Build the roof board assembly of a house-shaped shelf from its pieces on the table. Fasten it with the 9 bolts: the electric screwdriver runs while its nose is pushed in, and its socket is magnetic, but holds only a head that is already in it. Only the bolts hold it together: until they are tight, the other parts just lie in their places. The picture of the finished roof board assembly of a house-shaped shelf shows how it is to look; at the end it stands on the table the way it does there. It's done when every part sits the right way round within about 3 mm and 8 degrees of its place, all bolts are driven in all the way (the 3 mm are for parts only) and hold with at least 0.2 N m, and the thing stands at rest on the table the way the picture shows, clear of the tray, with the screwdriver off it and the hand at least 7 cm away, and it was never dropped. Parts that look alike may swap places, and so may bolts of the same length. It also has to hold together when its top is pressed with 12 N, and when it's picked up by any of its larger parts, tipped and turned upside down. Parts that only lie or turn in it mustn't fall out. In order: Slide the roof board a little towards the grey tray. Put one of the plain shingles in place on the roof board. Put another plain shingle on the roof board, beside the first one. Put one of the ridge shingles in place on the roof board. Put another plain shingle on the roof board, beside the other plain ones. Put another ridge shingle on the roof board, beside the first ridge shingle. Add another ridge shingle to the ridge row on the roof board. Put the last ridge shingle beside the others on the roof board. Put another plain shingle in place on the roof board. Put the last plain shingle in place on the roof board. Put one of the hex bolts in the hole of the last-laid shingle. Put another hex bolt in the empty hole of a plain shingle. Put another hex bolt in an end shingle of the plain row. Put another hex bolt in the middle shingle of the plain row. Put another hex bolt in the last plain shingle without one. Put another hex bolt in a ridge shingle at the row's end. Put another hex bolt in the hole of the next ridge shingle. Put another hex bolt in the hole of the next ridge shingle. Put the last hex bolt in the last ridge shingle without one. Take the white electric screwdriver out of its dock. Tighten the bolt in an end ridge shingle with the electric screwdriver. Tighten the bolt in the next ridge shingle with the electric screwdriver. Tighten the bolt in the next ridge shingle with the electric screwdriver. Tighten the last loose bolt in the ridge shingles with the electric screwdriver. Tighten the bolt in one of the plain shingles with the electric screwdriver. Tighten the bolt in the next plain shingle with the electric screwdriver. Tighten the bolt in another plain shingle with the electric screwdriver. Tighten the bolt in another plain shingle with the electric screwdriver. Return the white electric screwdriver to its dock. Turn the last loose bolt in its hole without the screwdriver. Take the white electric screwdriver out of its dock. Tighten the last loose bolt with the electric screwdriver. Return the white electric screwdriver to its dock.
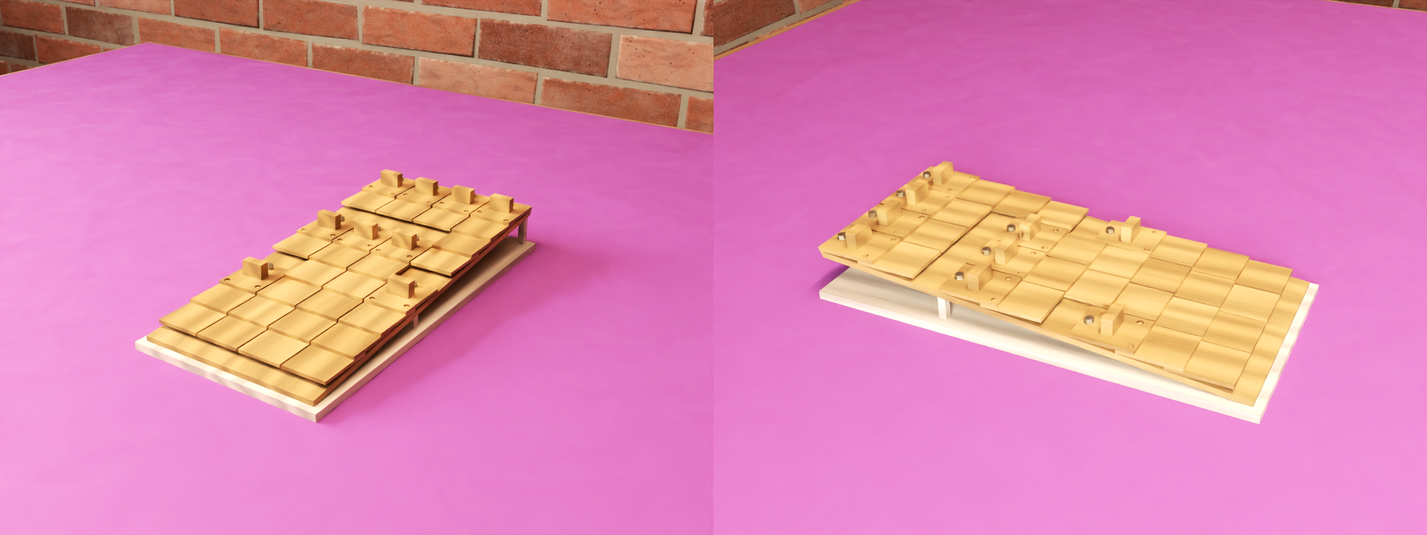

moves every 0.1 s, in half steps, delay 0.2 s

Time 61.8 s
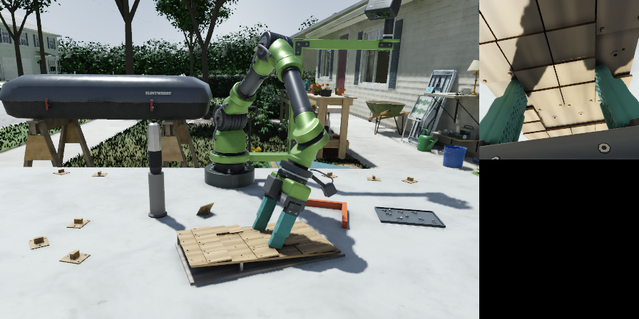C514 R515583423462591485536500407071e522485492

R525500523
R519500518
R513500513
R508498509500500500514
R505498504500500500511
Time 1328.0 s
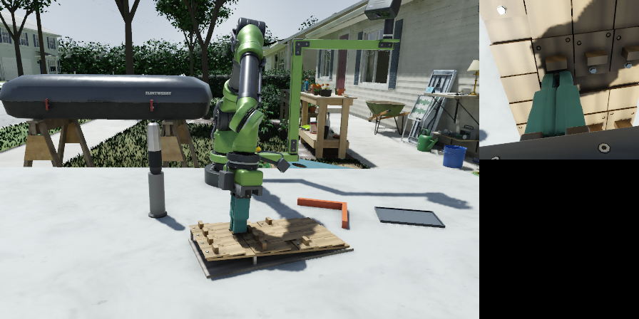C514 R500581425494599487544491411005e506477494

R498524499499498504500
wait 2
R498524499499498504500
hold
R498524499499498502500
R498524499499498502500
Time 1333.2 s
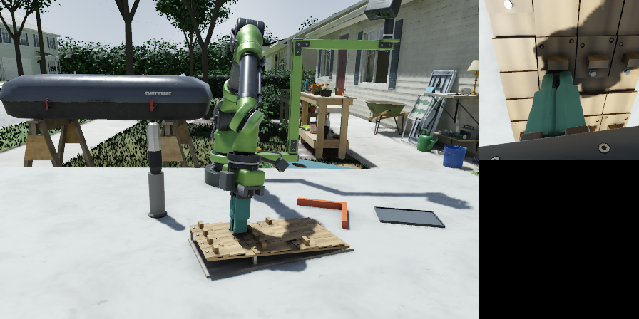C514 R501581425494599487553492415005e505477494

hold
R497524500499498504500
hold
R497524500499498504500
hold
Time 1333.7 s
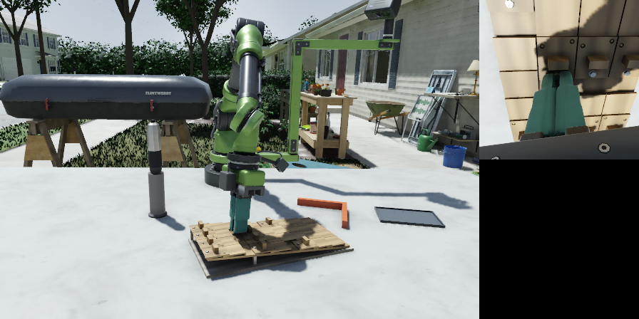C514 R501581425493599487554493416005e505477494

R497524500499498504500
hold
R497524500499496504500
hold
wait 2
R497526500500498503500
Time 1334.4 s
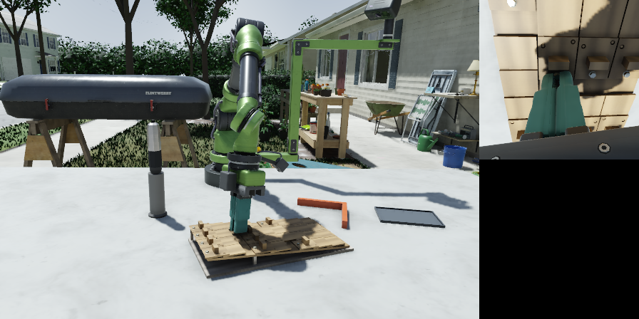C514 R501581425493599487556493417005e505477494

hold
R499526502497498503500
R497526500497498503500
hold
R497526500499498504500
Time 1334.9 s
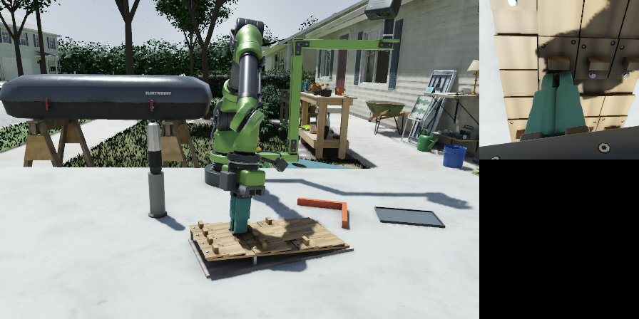C514 R501581425494599486557492418005e505477494

hold
R497526500500498503500
hold
R497526500499498504500
R497524500
R497524500499498504500
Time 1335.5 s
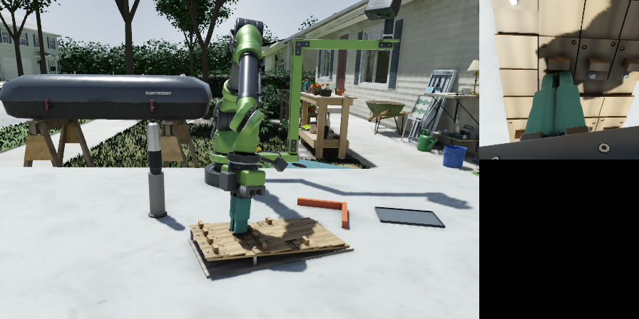C514 R501581425494599487558493419005e505477494

hold
hold
R497526500499498502500
hold
R497526500499498504500
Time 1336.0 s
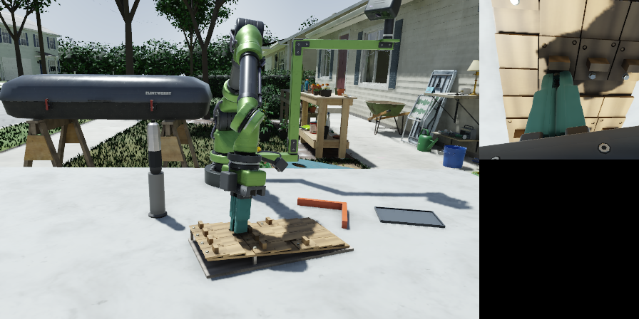C514 R501581425493599487559493420005e505477494

hold
R497526500499498504500
hold
R498526499
R498526499500498503500
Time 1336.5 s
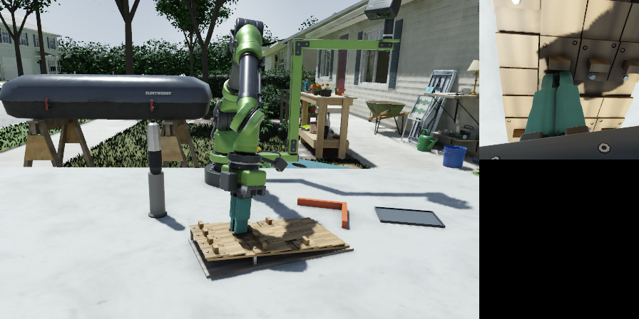C514 R501581424493599487561494421005e505477494

hold
R498526499497498503500
R498524499497498503500
hold
R498524499497498503500
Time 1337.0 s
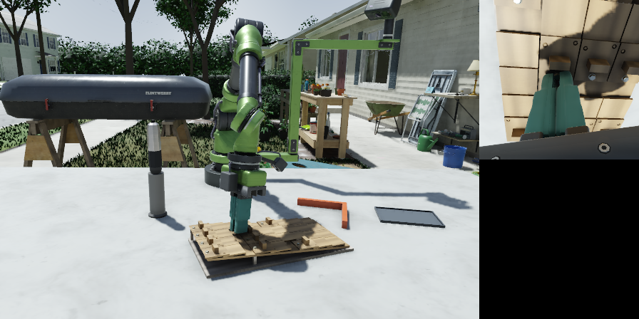C514 R501581424493599487562494422005e504477494

hold
R497524500
R497524500499498502500
hold
R500524500499498504500
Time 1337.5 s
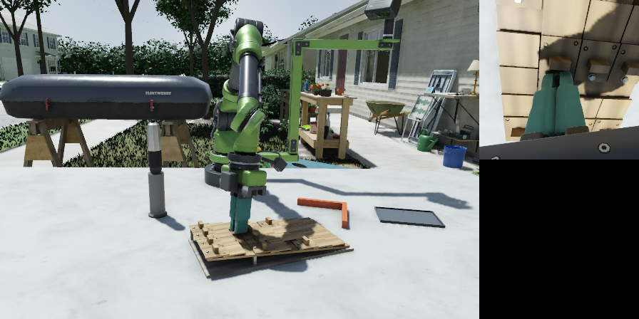C514 R501581424493599487563494422005e504477494

hold
R498524499500498503500
hold
R498524499497498503500
R498524499497498503500
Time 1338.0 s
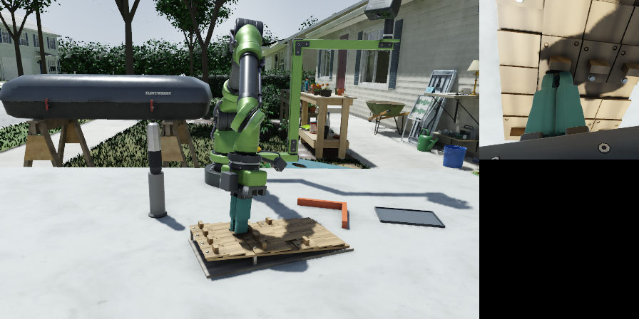C514 R501581424493599487564495423005e504477494

hold
R497524500499498502500
hold
R497524500499498504500
R497524500499498504500
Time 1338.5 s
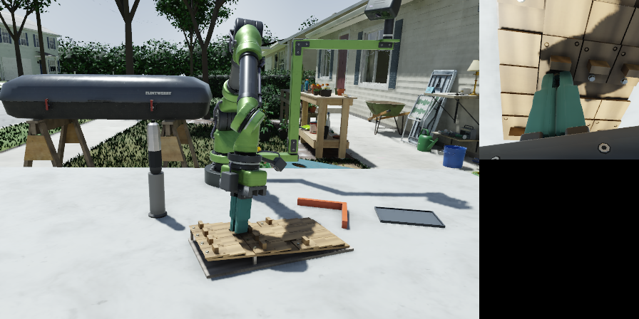C514 R501581424493599487565494424005e504477494

hold
R497524500499498502500
hold
R497524500499498504500
hold
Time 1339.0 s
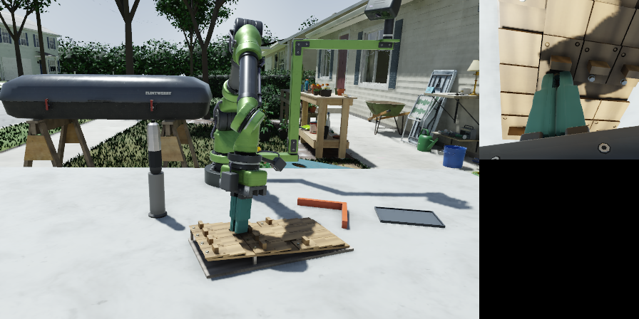C514 R501581424494599487566494425005e504477494

R498524499500498503500
R500524500
hold
R498524499497498503500
hold
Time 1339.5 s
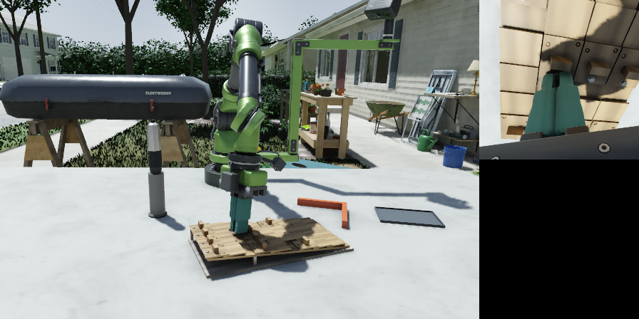C514 R501581424493599487567495426005e504477493

R498524499499498502500
hold
hold
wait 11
R497524500497498503500
hold
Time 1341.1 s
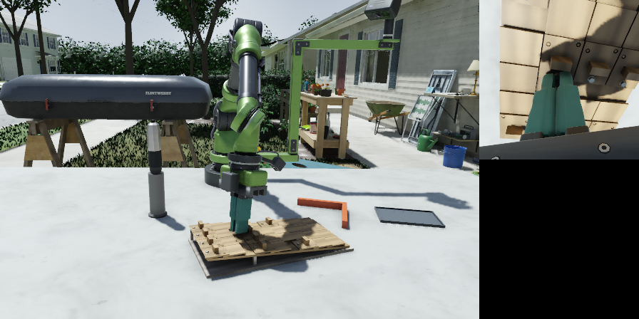C514 R501581424493599487568495427005e504477493

hold
R497524500500498503500
R498524499
hold
R498524499497498503500
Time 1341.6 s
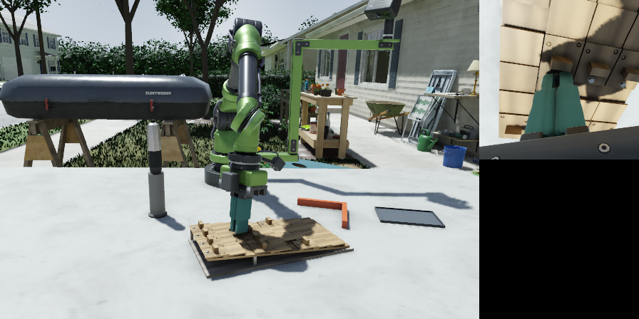C514 R501581424493599487569495428005e504477494

hold
R498524499499498502500
hold
R498524499499498504500
R497524497
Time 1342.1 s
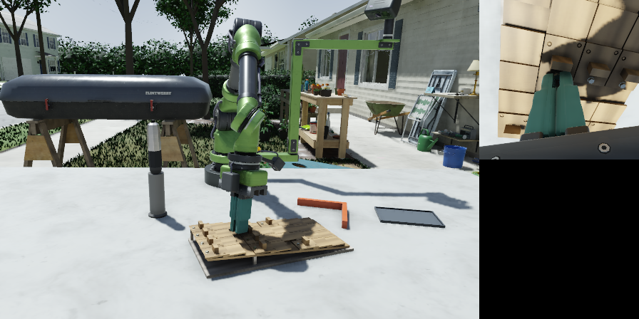C514 R501581424493599487570495429005e504477493

R497524497499498502500
hold
R498526499497498503500
hold
R498526499499498502500
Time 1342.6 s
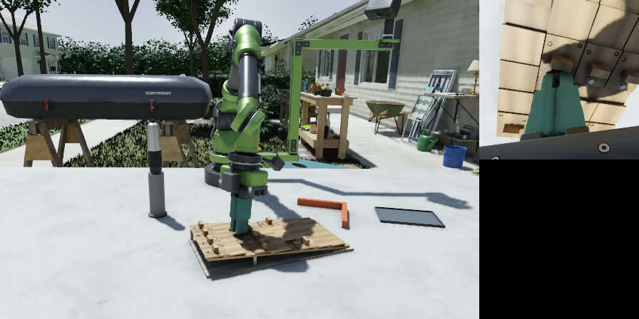C514 R501581424493599487571496430005e504477493

R498526499499498502500
R498526499497498503500
R498526499497498503500
R498526499499498502500
R497526500499498502500
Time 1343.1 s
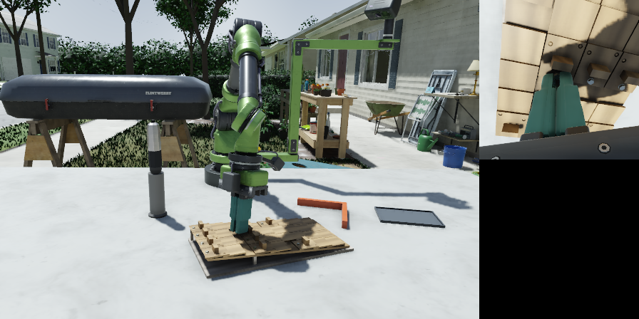C514 R501581424493599487572496431005e504477493

R497524500497498503500
R497524500499498502500
R497524500500498503500
hold
R497524500499498502500
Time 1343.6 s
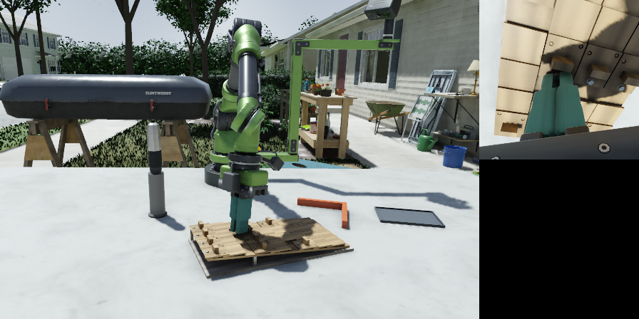C514 R501581424493599487574496432005e503477493

hold
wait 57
R496520499
R497516497
R497512497
R497508497
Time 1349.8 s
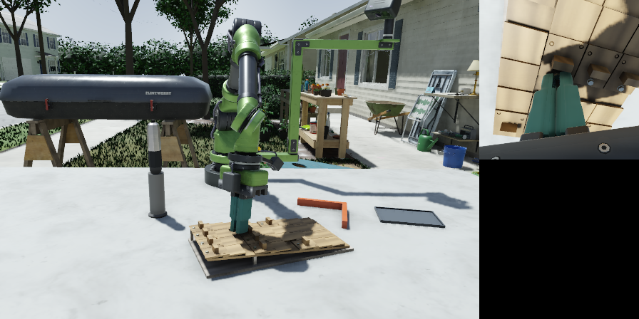C514 R501581424493599487574496433005e503477493

R498504499
R498502499499500502514
R498500499499500502505
hold
hold
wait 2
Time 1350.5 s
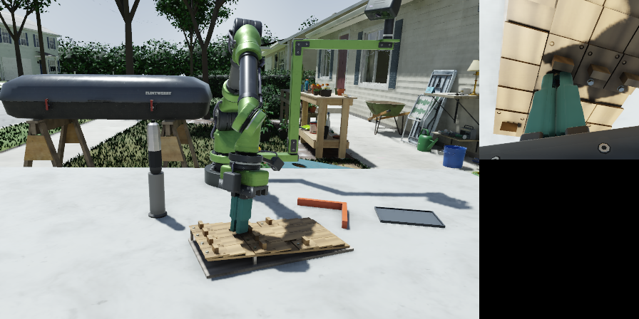C514 R501581424493599487574497433005e504477493

hold
hold
R499498502500506500500
R499498502498518499500
R497498503498530496500e499498502
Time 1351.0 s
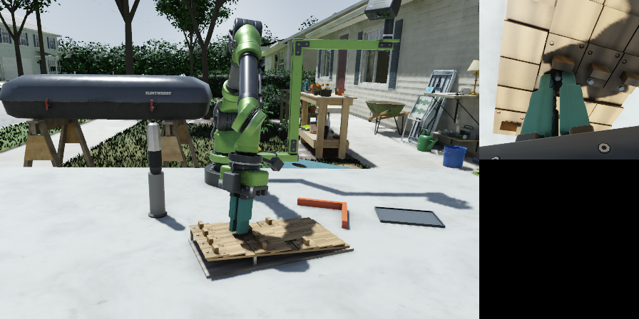C514 R501581424492599486574497433010e504477493

R499500504497534495500
R497500503497534495500
R500500503497532495500
R497500503498534496500
R500500503498534496500
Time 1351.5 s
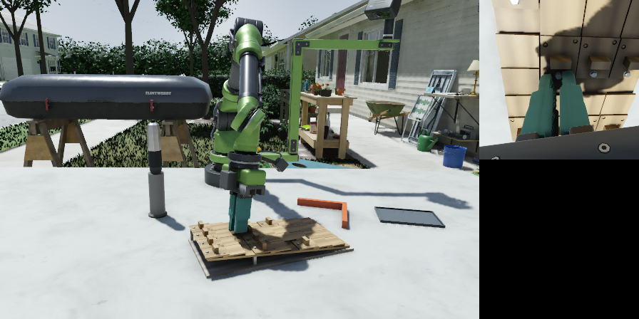C514 R500581425492599486558493419010e504476494

R500500503498532496500
R500502503498532496500
R500500503497534495500
R500500503497534495500
R497500503498532496500
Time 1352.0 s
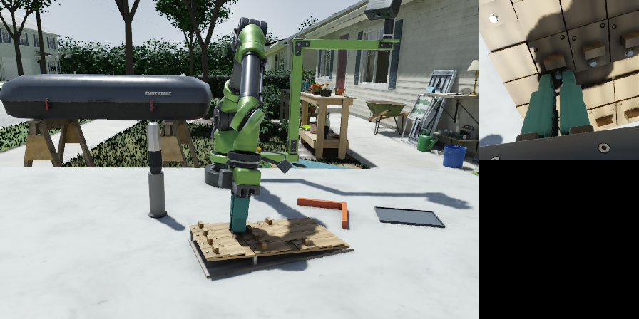C514 R500581425492599487526489404010e507477495

R500500503498532496500
R500500503497532495500
R500500503497532495500
R499500502497528497500
R499502502498516499500
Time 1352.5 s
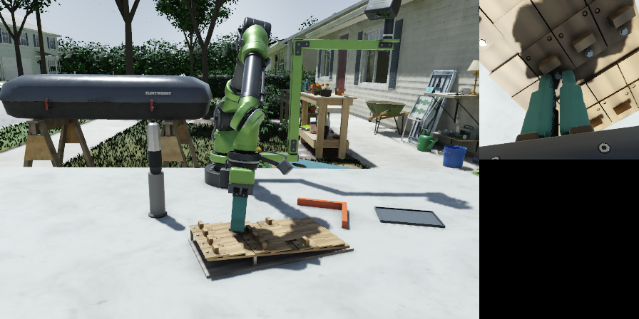C514 R500581426492599487495486401010e509477496

hold
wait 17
R501500498500500500491
hold
R500500500
hold
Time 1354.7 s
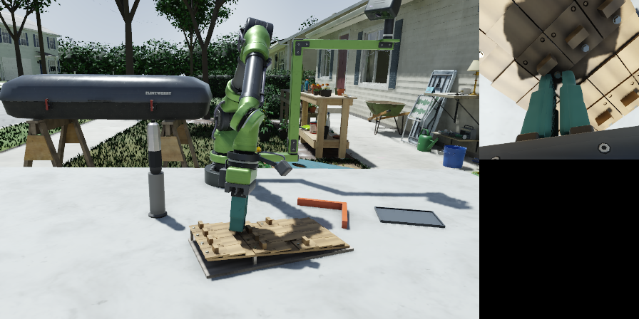C514 R500581426492599486482485403010e510477496

hold
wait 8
R498502499
R498506499
R498508499
R498512499
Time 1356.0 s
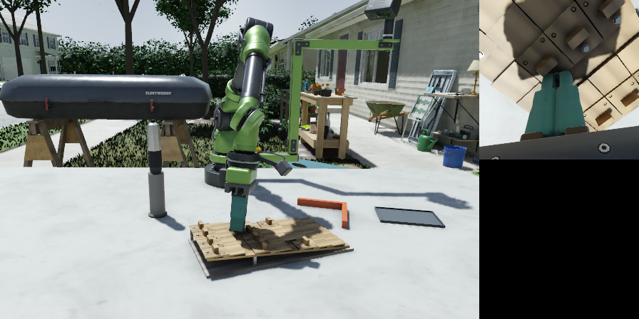C514 R500581426492599486482485403005e510477496

R498516499
R498518499
R498520499
R497522497
R497524497
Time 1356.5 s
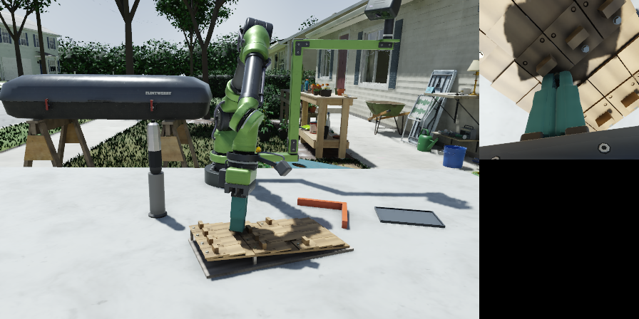C514 R500581426493599486482485403005e510477496

R497526497
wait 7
R497526497500500503500
hold
R496526499500498503500
hold
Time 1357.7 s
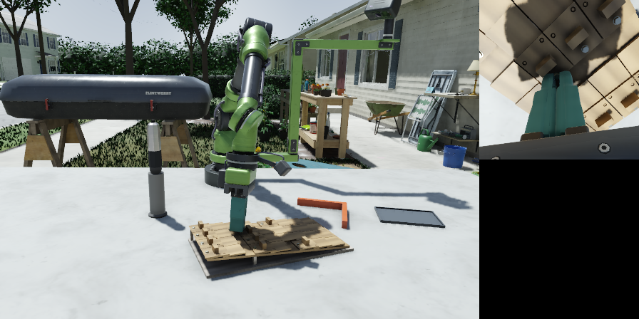C514 R500581426493599486482485403005e510477495

hold
R496524499
R496524499500498503500
hold
R496524499501498506500
hold
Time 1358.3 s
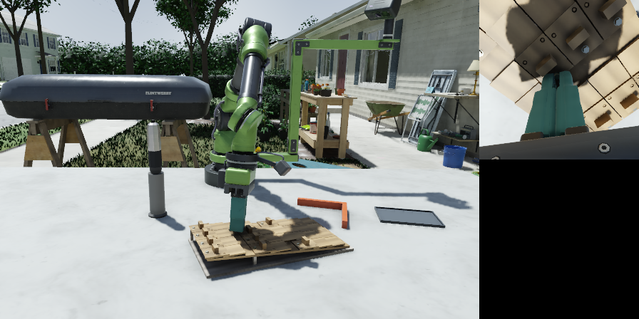C514 R500581426494599486484485402005e509477495

R496524499500498503500
hold
hold
R496524499500500503500
R496524499500498503500
R494524498
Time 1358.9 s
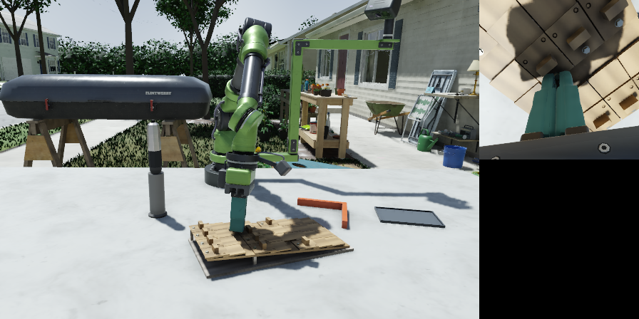C514 R500581426493599486486485402005e509477495

hold
R494524498499498504500
R495524496
hold
R495524496500498503500
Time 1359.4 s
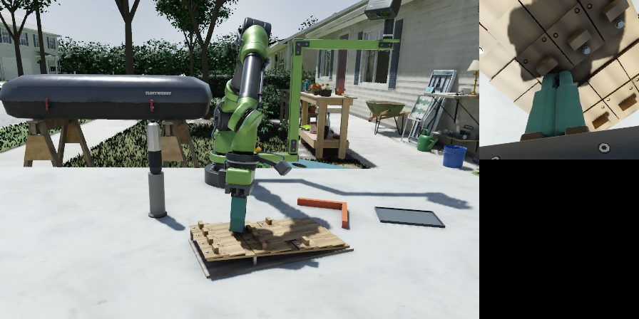C514 R500581426494599486488485402005e509477495

hold
hold
R497524497499500504500
R497524497499498504500
hold
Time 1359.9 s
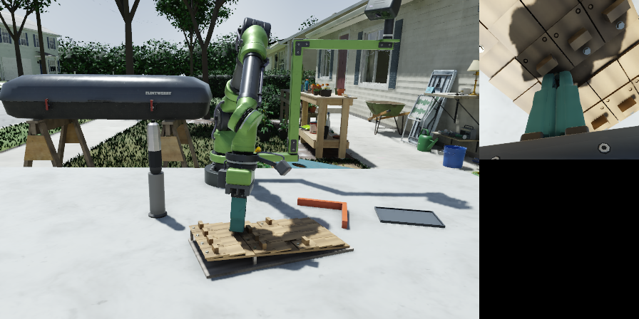C514 R500581426494599487489486402005e509477495

hold
R497524497500498503500
hold
R495524496
R495524496499498504500
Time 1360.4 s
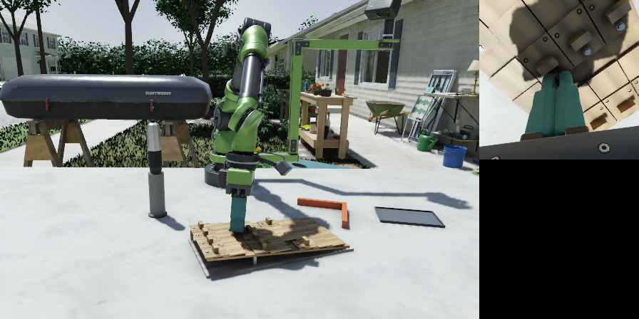C514 R500581426494599487491486401005e509477495

hold
R495526496
hold
R497526497499498504500
hold
R497526497500498503500
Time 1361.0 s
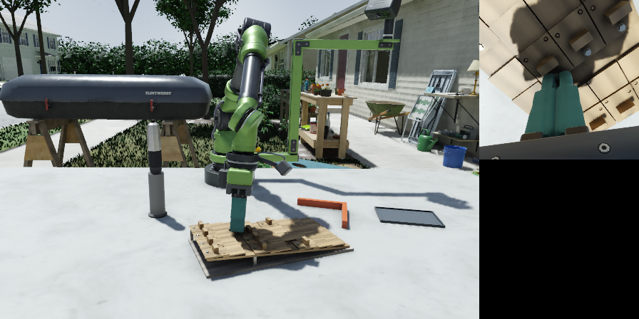C514 R500581426493599487492486401005e509477495

hold
hold
R498526496499498504500
hold
R495526496
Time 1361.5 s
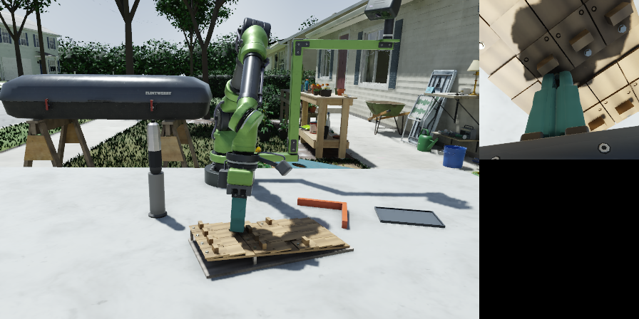C514 R500581426493599487494487401005e509477495

R495526496499498502500
hold
R497528495
R497526495499498504500
hold
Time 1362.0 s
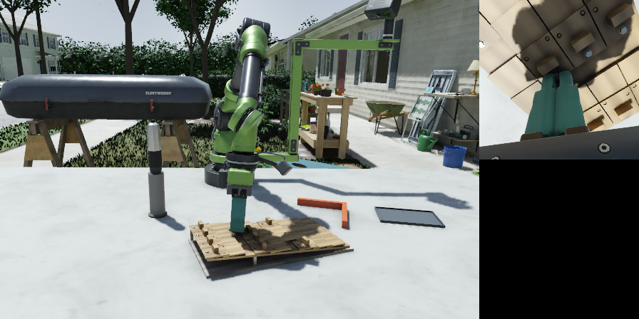C514 R500581426494599487496487401005e508477495

hold
hold
R498526496497498503500
hold
hold
R498526496500498503500
